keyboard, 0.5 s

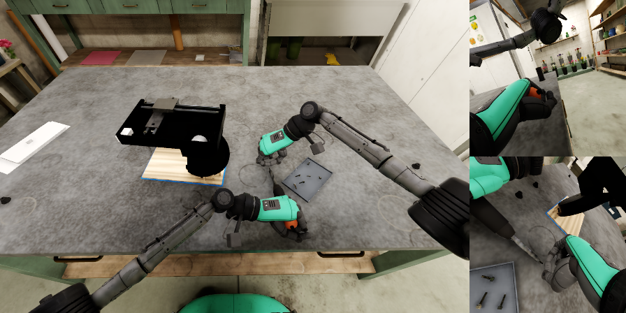R 115 524 401, 4 100 0, -100 4 -7, 0, tips 18 41 106, 19 51 107, 7 44 65, -10 42 57, -21 41 52. L 168 509 170, 59 75 -30, -81 55 -20, 0, tips 36 -65 102, 20 -36 70, 5 -35 69, -9 -31 64, -22 -32 59. Base. Camera 532, 0 77 64, 100 0 0

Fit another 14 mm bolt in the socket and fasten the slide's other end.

R> r7 w2 L> a11 r16 s14 middle 1 0 0
